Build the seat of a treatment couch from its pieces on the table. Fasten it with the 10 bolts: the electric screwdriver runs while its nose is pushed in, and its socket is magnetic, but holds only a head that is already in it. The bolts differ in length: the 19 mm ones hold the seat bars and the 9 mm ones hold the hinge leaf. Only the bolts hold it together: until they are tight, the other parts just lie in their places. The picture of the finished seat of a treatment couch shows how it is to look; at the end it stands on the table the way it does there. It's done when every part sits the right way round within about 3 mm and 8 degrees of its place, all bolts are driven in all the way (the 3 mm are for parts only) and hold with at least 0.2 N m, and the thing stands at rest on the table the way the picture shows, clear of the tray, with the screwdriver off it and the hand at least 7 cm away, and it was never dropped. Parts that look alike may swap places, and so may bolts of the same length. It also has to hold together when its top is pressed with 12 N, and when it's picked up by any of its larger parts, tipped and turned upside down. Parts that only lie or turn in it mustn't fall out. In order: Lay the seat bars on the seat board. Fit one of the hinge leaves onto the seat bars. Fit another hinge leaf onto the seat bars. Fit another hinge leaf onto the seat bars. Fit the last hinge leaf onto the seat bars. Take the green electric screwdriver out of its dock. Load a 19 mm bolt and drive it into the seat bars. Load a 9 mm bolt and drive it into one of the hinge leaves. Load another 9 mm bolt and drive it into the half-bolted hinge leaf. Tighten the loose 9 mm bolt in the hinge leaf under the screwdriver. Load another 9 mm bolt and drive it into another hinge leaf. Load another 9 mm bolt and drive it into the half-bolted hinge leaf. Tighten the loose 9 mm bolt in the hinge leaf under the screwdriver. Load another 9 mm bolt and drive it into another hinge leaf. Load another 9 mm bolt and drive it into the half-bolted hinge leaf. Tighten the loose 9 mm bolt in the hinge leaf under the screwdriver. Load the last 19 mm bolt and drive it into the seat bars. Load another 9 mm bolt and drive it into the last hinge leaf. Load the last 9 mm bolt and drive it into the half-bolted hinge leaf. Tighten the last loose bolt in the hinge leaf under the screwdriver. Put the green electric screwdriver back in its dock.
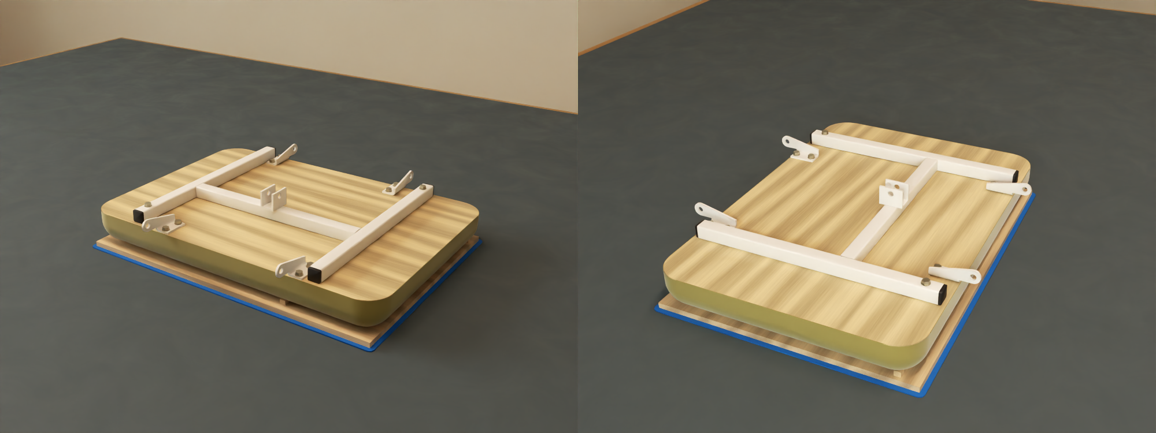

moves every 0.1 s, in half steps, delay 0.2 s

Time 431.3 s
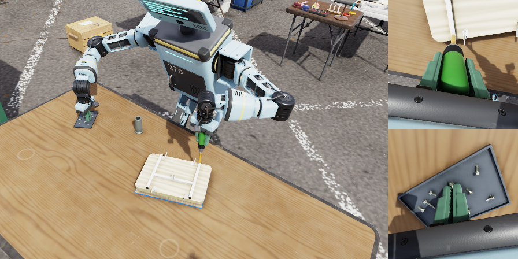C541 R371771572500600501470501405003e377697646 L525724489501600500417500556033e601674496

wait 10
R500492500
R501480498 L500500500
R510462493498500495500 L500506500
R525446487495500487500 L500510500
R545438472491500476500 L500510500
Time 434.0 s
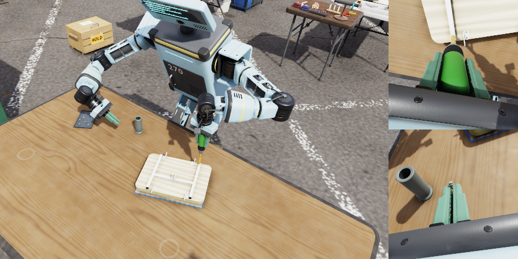C541 R426745536583547471467499406003e385713629 L525727489501600500417500556033e601674496

R564480461490500469500
R545490474494502484500 L502508501
R527498488496500494500
R513500495499500497500
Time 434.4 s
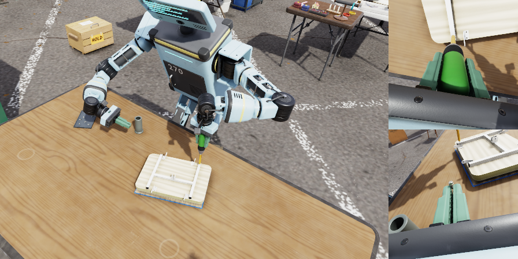C541 R440740527591524468467500406003e392721622 L525727489500600500417500556033e602674496

R503500497 L500508500
hold
hold
hold
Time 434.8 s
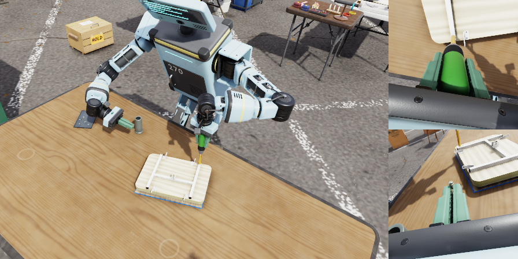C541 R442740527592523468467500406003e393722622 L525727489501600500417500556033e601674496

L499508502
hold
hold
hold
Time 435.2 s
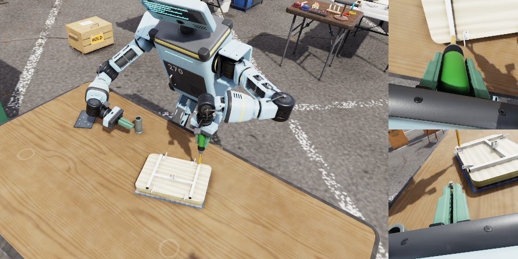C541 R442740527592523467467500406003e392722622 L525727489501600500417501556033e601675496

hold
hold
hold
L500508500
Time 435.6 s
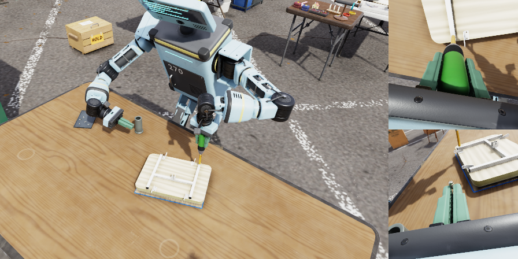C541 R442740527592523467467500406003e392722622 L525727489501600500417501556033e601675496

hold
hold
hold
L502508501
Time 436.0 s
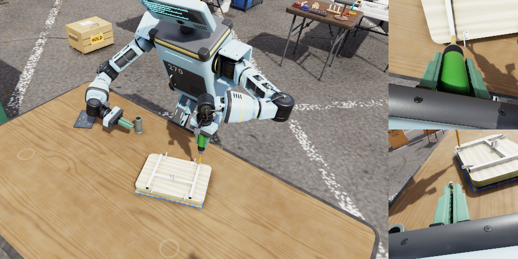C541 R442740527592523467467500406003e392722622 L525727489501600500417501556033e601675496

hold
hold
hold
hold
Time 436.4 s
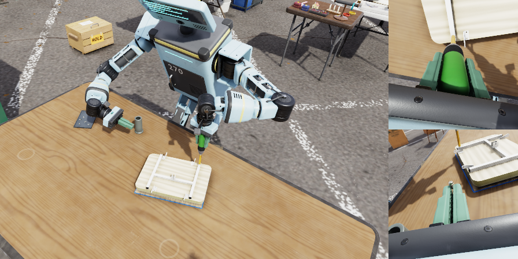C541 R442740527592523467467500406003e392722622 L525727489501600500417500556033e601675496

hold
hold
hold
hold
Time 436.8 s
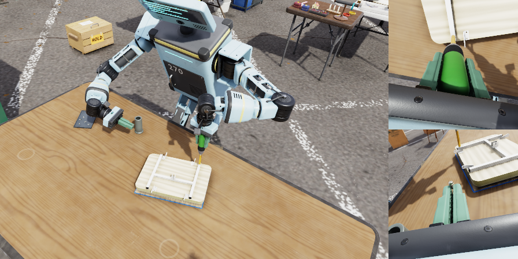C541 R442740527592523467467500406003e392722622 L525727489501600500417500556033e601675496

L500508500
hold
hold
hold
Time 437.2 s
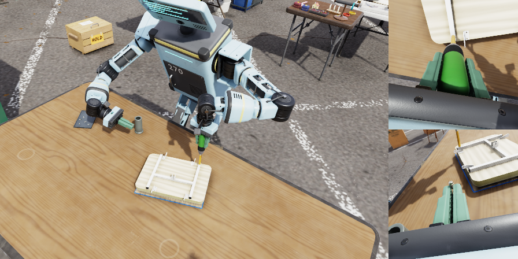C541 R442740527592523467467500406003e392722622 L525728489501600500417501556033e601675496

L501508498
hold
hold
hold
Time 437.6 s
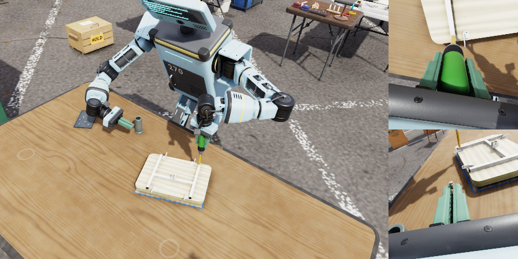C541 R442740527592523467467500406003e392722622 L525728489501600500417500556033e601675496

hold
L500506500
hold
hold
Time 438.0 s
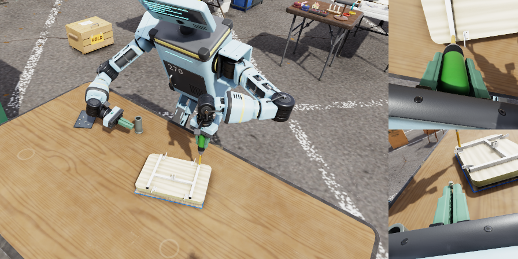C541 R442740527592523467467500406003e392722622 L525728489501600500417500556033e601675496

hold
L500508500
hold
hold
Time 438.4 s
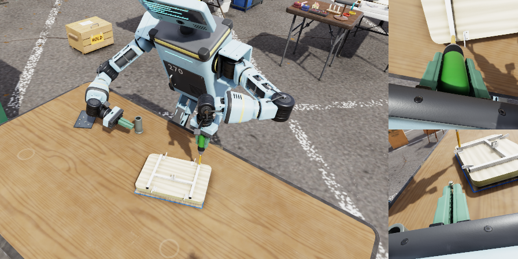C541 R442740527592523467467500406003e392722622 L525728489501600500417500556033e601675496

L500508500
hold
hold
hold
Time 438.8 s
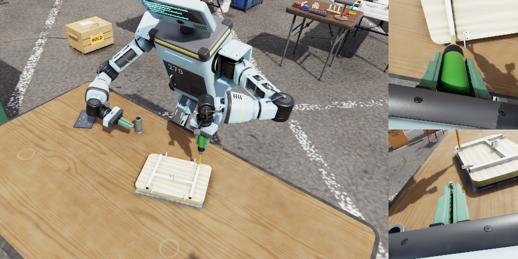C541 R442740527592523467467500406003e392722622 L525728489501600500417500556033e601675496

hold
hold
hold
hold
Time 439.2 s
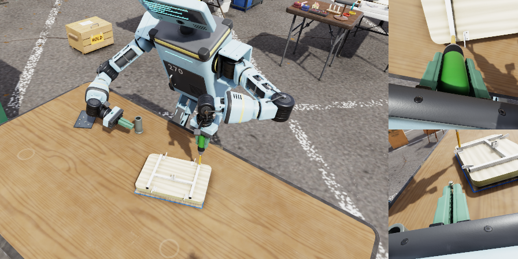C541 R442740527592523467467500406003e392722622 L525728489501600500417501556033e601675496

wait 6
L501506498
L501504498
L501502498
L500500500
L500500500
hold
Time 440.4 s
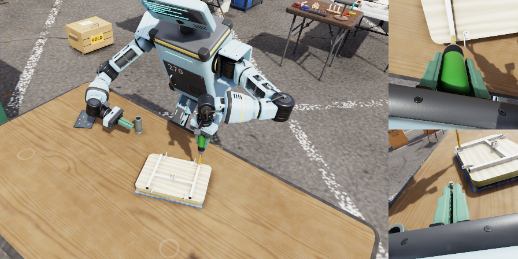C541 R442740527592523467467500406003e392722622 L525728489501600500417500556033e601675496

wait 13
L500502500
L500496500
L498490499
L488478503
L474468508
